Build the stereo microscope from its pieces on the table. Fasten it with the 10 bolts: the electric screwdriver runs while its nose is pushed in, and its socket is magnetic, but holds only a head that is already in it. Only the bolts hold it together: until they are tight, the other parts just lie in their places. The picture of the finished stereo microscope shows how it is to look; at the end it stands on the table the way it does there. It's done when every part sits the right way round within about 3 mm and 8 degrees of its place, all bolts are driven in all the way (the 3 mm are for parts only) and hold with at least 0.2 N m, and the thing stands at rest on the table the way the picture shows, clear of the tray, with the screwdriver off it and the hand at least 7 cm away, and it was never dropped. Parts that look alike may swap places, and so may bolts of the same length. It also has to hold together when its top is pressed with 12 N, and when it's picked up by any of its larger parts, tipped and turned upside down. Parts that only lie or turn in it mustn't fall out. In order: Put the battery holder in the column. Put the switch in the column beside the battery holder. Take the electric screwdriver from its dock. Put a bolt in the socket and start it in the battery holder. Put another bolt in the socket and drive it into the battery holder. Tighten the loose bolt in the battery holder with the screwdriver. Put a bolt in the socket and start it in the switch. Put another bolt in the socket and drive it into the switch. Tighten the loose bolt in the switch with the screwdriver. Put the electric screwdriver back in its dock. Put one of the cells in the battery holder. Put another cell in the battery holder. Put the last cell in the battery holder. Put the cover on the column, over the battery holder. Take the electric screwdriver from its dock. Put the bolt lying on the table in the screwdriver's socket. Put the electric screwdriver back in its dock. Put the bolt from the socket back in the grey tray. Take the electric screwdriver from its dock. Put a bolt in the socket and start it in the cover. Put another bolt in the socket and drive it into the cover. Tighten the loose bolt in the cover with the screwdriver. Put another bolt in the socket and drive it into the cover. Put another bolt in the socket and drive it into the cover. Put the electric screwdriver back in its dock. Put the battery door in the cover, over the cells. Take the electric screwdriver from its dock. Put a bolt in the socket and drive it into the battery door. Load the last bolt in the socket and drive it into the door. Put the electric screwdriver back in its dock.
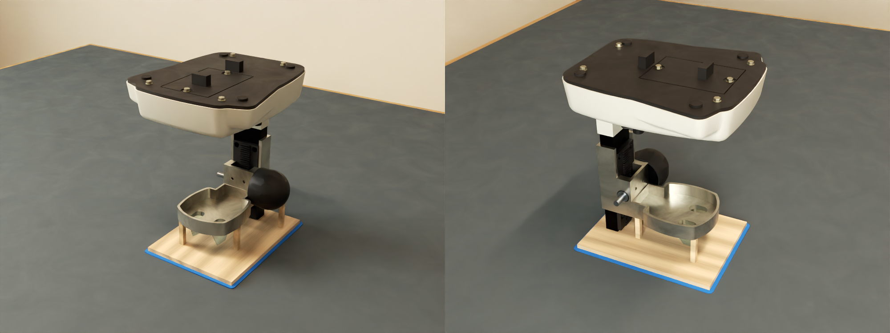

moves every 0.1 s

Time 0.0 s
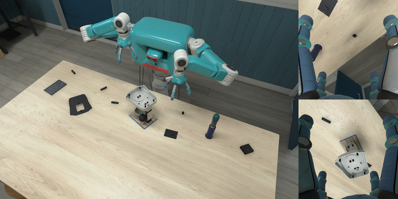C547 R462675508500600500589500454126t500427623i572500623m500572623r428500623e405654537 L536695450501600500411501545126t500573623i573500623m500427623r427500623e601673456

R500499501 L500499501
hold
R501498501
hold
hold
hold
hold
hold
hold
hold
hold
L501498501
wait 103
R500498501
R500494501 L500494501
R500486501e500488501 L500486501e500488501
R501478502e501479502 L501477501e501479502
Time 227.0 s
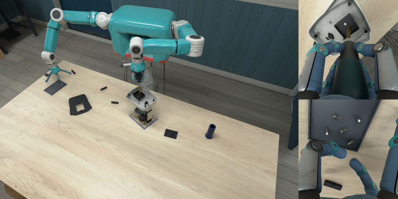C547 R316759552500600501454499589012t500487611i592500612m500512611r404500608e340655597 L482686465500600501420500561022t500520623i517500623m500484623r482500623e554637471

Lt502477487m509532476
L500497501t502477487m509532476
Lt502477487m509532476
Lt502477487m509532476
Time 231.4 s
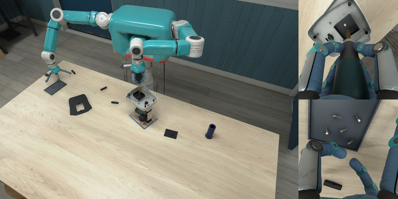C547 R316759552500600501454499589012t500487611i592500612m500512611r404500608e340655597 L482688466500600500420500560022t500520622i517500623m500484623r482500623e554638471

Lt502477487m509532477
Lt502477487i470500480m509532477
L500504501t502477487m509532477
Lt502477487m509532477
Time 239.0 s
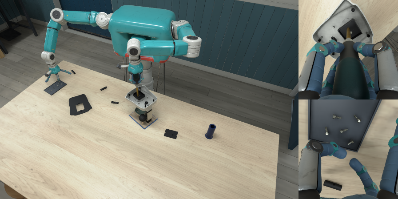C547 R315759552500600501454499589012t500487611i592500612m500512611r404500608e340655597 L479686463500600501420500561022t500520622i517500623m500484623r482500623e551638471

L500501500t502477487m509532477
Lt502477487m509532477
Lt502477487m509532477
Lt502477487m509532477
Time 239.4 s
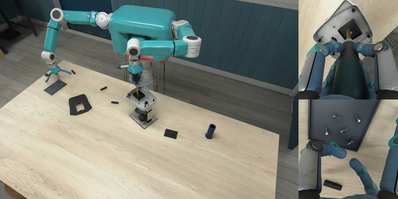C547 R315759552500600501454499589012t500487611i592500612m500512611r404500608e340655597 L478687462500600501420500561022t500520622i517500623m500484623r482500623e550638471

Lt502477487m509532477
Lt502477487m509532477
L500501501t502477487m509532477
L500503501t502477487m509532477
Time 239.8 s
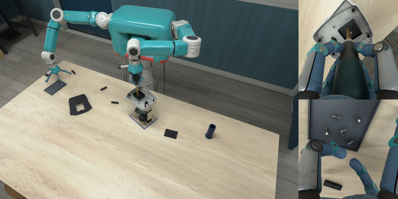C547 R316759552500600501454499589012t500487611i592500612m500512611r404500608e340655597 L478687462500600501420500561022t500520622i517500623m500484623r482500623e550638471

Lt502477487m509532477
L501503500t502477487m509532477
L501503500t502477486m509532477
L501503500t502477486m509532477
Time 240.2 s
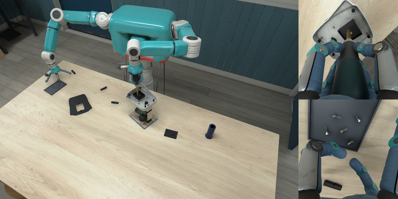C547 R316759552500600501454499589012t500487611i592500612m500512611r404500608e340655597 L478687462500600501420500560022t500520622i517500623m500484623r482500623e551639471

L500503501t502477486m509532477
L500503501t502477487m509532477
Lt502477487m509532477
L501503500t502477487m509532477
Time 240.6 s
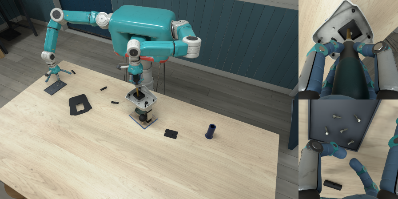C547 R316759552500600501454499589012t500487611i592500612m500512611r404500608e340655597 L478688462500600500420500560022t500520622i517500623m500484623r482500623e550639471

L501504500t502477486m509532477
Lt502477486m509532477
Lt502477486m509532477
L500504501t502477487m509532477
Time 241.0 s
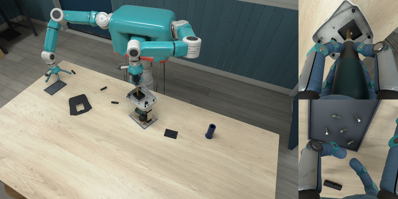C547 R316759552500600501454499589012t500487611i592500612m500512611r404500608e340655597 L478688462500600501420500561022t500520622i517500623m500484623r482500623e551639470

Lt502477487m509532477
Lt502477487m509532477
L501504500t502477487m509532477
Lt502477486m509532477
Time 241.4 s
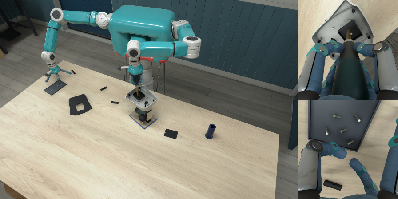C547 R316759552500600501454499589012t500487611i592500612m500512611r404500608e340655597 L478689462500600500420500560022t500520622i517500623m500484623r482500623e551639470

Lt502477487m509532477
Lt502477487m509532477
Lt502477487m509532477
Lt502477487m509532477
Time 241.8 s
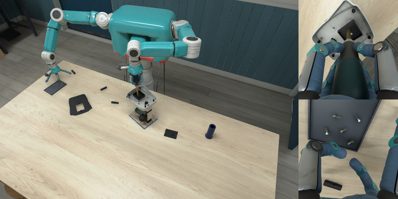C547 R316759552500600501454499589012t500487611i592500612m500512611r404500608e340655597 L478689462500600500420500561022t500520622i517500623m500484623r482500623e551639470

L501504501t502477487m509532477
Lt502477487m509532477
L500504500t502477486m509532477
L500504500501500500500t502477486m509532477
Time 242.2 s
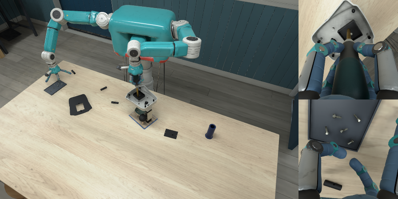C547 R316759552500600501454499589012t500487611i592500612m500512611r404500608e340655597 L478689463500600500420500561022t500520622i517500623m500484623r482500623e551639470

Lt502477486i469500478m509532477
Lt502477487i469500479m509532477
L501504501t502477487m509532477
Lt502477487m509532477r529500481
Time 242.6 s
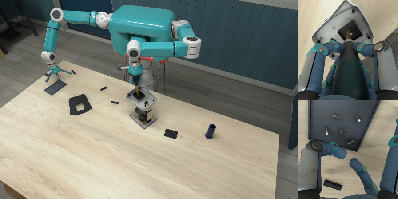C547 R316759552500600501454499589012t500487611i592500612m500512611r404500608e340655597 L478689462500600501420499560022t500520622i517500623m500484623r482500623e551640470

Lt502477487m509532477
Lt502477487i470500480m509532477
Lt502477487m509532477
Lt502477487i469500479m509532477
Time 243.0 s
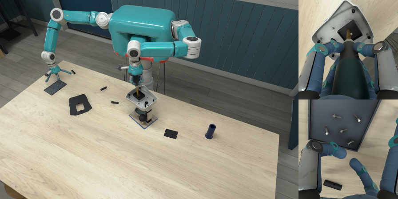C547 R316759552500600501454499589012t500487611i592500612m500512611r404500608e340655597 L478689462500600501420499560022t500520622i517500623m500484623r482500623e551640470

Lt502477487m509532477
Lt502477487m509532477
Lt502477487m509532477
Lt502477487m509532477
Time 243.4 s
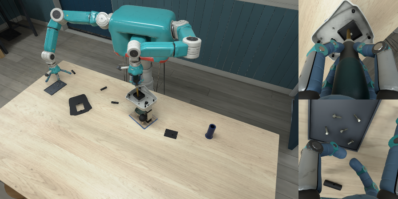C547 R316759552500600501454499589012t500487611i592500612m500512611r404500608e340655597 L478689462500600501420499560022t500520622i517500623m500484623r482500623e551640470

Lt502477487m509532477e498527495
Lt502477487m509532477
L501505500t502477487i470500480m509532477
Lt502477486m509532477
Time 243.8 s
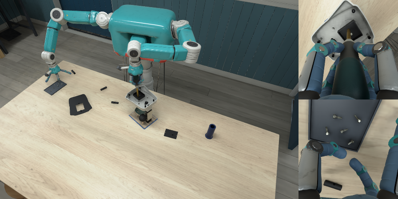C547 R316759552500600501454499589012t500487611i592500612m500512611r404500608e340654597 L478689462500600501420499560022t500520622i517500623m500484623r482500623e550646469

Lt502477487i469500479m509532477
Lt502477486m509532477
Lt502477486m509532477
Lt502477487i470500480m509532477
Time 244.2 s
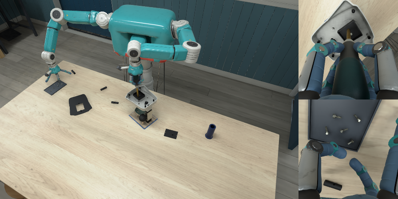C547 R316759552500600501454499589012t500487611i592500612m500512611r404500608e340654597 L478689462500600501420499560022t500520622i517500623m500484623r482500623e550646469

Lt502477487m509532477
Lt502477486m509532477
Lt502477487i469500479m509532477
Lt502477487m509532477
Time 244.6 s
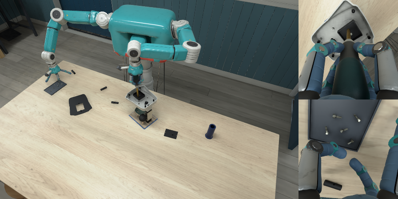C547 R316759552500600501454499589012t500487611i592500612m500512611r404500608e340654597 L478689462500600501420499560022t500520622i517500623m500484623r482500623e550646469

Lt502477486m509532477
Lt502477487i470500480m509532477
Lt502477487m509532477
Lt502477486i469500479m509532477
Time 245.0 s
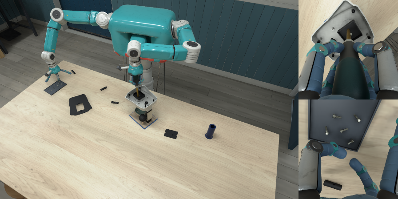C547 R316759552500600501454499589012t500487611i592500612m500512611r404500608e340654597 L478689462500600501420499560022t500520622i517500623m500484623r482500623e550646469

Lt502477486m509532477
Lt502477486m509532477
Lt502477487i470500480m509532477
Lt502477487m509532477
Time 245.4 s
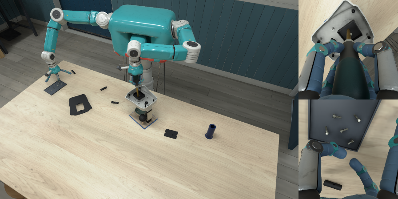C547 R316759552500600501454499589012t500487611i592500612m500512611r404500608e340654597 L478689462500600501420499560022t500520622i517500623m500484623r482500623e550646469

Lt502477487i469500479m509532477
Lt502477487m509532477
Lt502477487m509532477
Lt502477487m509532477
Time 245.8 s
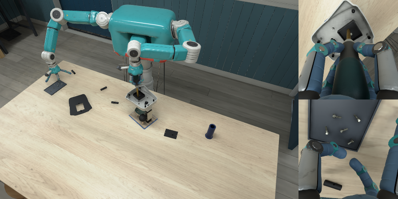C547 R316759552500600501454499589012t500487611i592500612m500512611r404500608e340654597 L478689462500600501420499560022t500520622i517500623m500484623r482500623e550646469

Lt502477487m509532477
Lt502477487m509532477
Lt502477486m509532477
Lt502477486m509532477
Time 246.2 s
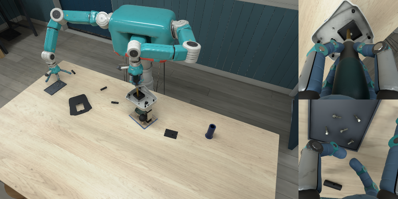C547 R316759552500600501454499589012t500487611i592500612m500512611r404500608e340654597 L478689462500600501420499560022t500520622i517500623m500484623r482500623e550646469

Lt502477487m509532477
Lt502477487m509532477
R500499500 Lt502477487m509532477
R500504499500501500500 L501501501t502477486m509532477
R499509498500502500500 L500496501t502477486m509532477
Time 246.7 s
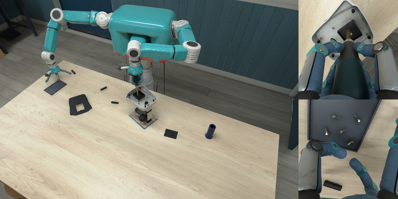C547 R315759552500600501454499589012t500487611i592500612m500512611r404500608e340655596 L478689463500600501420499560022t500520622i517500623m500484623r482500623e550646469

R499512498500503500500 L500487500t502477487i470500480m509532477
R499513498 L500479502501501502500t502477486i470500479m509532477
R500511499500501500500 L499472513503500509500t502477486i468500478m509532477
R500507500 L499476526505500517500t502477486m509532477
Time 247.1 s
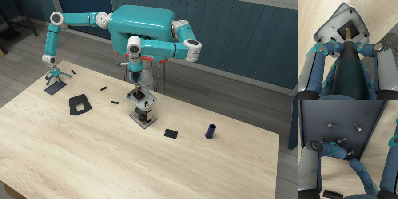C547 R315766550500600501457499590012t500487611i592500612m500512611r404500608e340660594 L478682464495600503421494561022t500520622i518500623m500484623r482500623e552643470

R500504501 L499487538508500526500t502477486i469500478m509532477
R500502501 L499497544510500531500t502477487i469500479m509532477
R500501501m500501501 L498502541510500530500t502477487m509532477
L498502532508500523500t502477486i469500478m509532477
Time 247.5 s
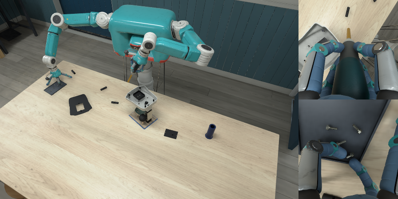C547 R315767550500600501457499590011t500487611i592500612m500511610r404500608e340661593 L476679481455588515431455558022t500520622i518500623m500484623r482500623e569653471

L498500518505500513500t502477486m509532477
Rm500502502 Lt502477486m509532477
Rm500503502 Lt502477486m509532477
Lt502477486m509532477
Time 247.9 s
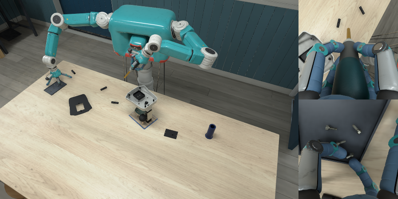C547 R315767550500600501457499590011t500487611i592500612m500511610r404500608e340661593 L475680486445582518437445555022t500520622i517500623m500484623r482500623e574657472

Rm500503503 Lt502477486m509532477
L500498501t502477487m509532477
R501501502t500502500m500501502 Lt502477487m509532477
Rt500505500m500497501 Lt502477486m509532477
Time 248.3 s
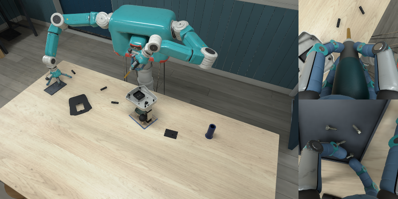C547 R315767550500600501457499590010t500488611i592500612m500511610r404500608e340661593 L475680486445582518437445555022t500520622i517500623m500484623r482500623e574658472

Lt502477486m509532477
Rt500505500m500497501 Lt502477486m509532477
R501501501t500505500m500497501 Lt502477486m509532477
Rt500505500m500497501 Lt502477486m509532477
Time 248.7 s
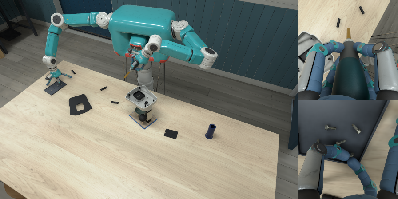C547 R314768551500600501457499590000t500494611i592500612m500507610r404500608e340661593 L475680486445582518437446555022t500520622i517500623m500484623r482500623e574658472

Rm500497501 Lt502477486m509532477
Rt500500499i504500497m500499499r500500501 Lt502477486m509532477
Rt500502498i501500499m500497497r502500502 Lt502477486m509532477
Ri499500501r504500504 Lt502477486m509532477
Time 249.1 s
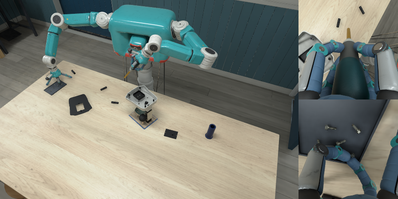C547 R314768551500600501457499590000t500495611i594500611m500506610r404500609e340661593 L475680486445582518437446555022t500520622i517500623m500484623r482500623e574658472

Ri497500503m500496498r505500504 Lt502477486m509532477
Ri495500504r505500504 Lt502477486m509532477
Ri497500503r505500504 Lt502477486m509532477
Ri497500502r505500504 Lt502477486m509532477
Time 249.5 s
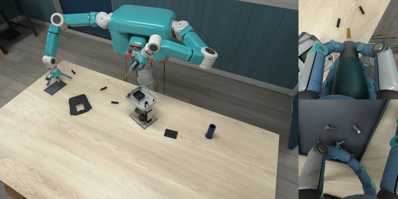C547 R314768551500600501457499590000t500495611i590500614m500506610r409500613e340661593 L475680486445582518437446555022t500520622i517500623m500484623r482500623e574658472

Ri499500501r505500504 Lt502477486m509532477
Rr503500502 Lt502477486m509532477
Rr501500501 Lt502477486m509532477
Rr500500499 Lt502477486m509532477
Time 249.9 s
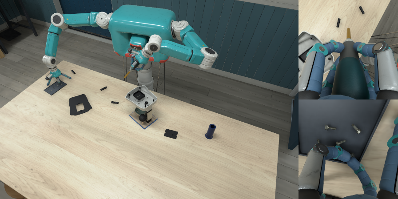C547 R314767551500600501457499590000t500495611i589500615m500506610r411500615e340661593 L475680486445582518437446555022t500520622i517500623m500484623r482500623e574658472

Rt500505497m500493495r501500500 Lt502477486m509532477
Rt500508494i499500501m500489491 Lt502477486m509532477
R501500501t500509493i498500501m500487490r501500501 Lt502477486m509532477
R501497501i497500502m500486489r501500501 Lt502477487m509532477
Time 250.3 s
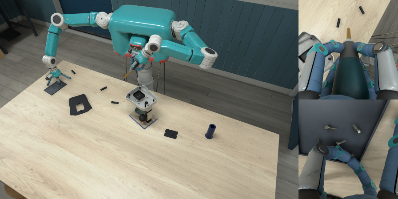C547 R315767551500600501457499590000t500495611i589500615m500507610r413500616e340661593 L475680486445582518437446555022t500520622i517500623m500484623r482500623e574658472

R502492501i497500502r502500501 Lt502477487m509532477
R502485500499499500500i495500504r502500501 Lt502477486m509532477
R508478497499495498500i495500503m500486488 Lt502477486m509532477
R519474492498488496500r504500502 Lt502477486m509532477
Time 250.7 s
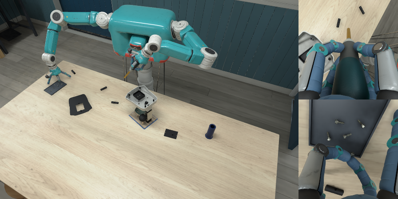C547 R317761550502600500452501588000t500495611i583500618m500506610r415500617e340657595 L475680486445582518437446555022t500520622i517500623m500484623r482500623e574658472

R531475486496481494500r505500503 Lt502477487m509532477
R539479482495476492500i497500501r505500503 Lt502477487m509532477
R545483481495474491500i497500502r505500502 Lt502477486m509532477
R547486481494473491500i496500502r503500501 Lt502477486m509532477
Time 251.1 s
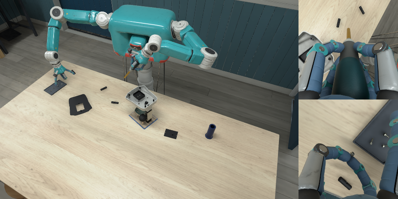C547 R335753542514599496425514565000t500495611i580500620m500506610r421500621e340652597 L475680486445582518437446555022t500520622i517500623m500484623r482500623e574658472

R547486480492473492500i496500502r502500501 Lt502477486m509532477
R547486479490473492500i499500500r503500501 Lt502477487m509532477
R547487479490473492500i499500500 Lt502477487m509532477
R548488479489473492500i498500500 Lt502477487m509532477
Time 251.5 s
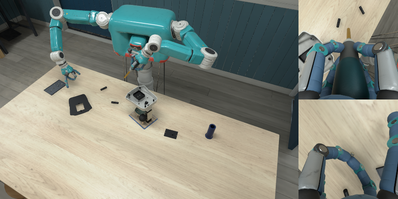C547 R356748533529595491408530527000t500495611i577500621m500506610r425500622e340653596 L475680486445582518437446555022t500520622i517500623m500484623r482500623e574658472

R549488480488473493500i498500501 Lt502477486i468500478m509532477
R547486481487474493500e499504489 Lt502477486m509532477
R547485481486475493500 Lt502477486m509532477
R548487482485475494500 Lt502477486i469500478m509532477
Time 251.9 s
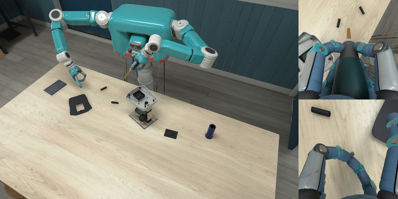C547 R377742524543589486410540483000t500495611i576500622m500506610r425500622e340655591 L475680486445582518437446555022t500520622i517500623m500484623r482500623e574657472

R548490482484475494500 Lt502477486m509532477
R546489479483476494500 Lt502477486m509532477
R547488478482477495500e501515478 Lt502477487m509532477
R547488478482478495500 Lt502477487m509532477e500499500
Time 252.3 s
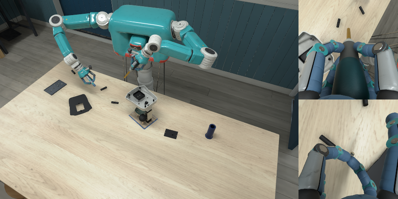C547 R398738515555581482427537443000t500495611i576500622m500506610r425500622e340661584 L475680486446582518437446555022t500520622i517500623m500484623r482500623e574658472

R547488478481478495500 Lt502477486m509532477
R546487479479479496500 Lt502477486m509532477
R547489482479479496500 Lt502477486m509532477
R547488481478480496500 Lt502477486m509532477
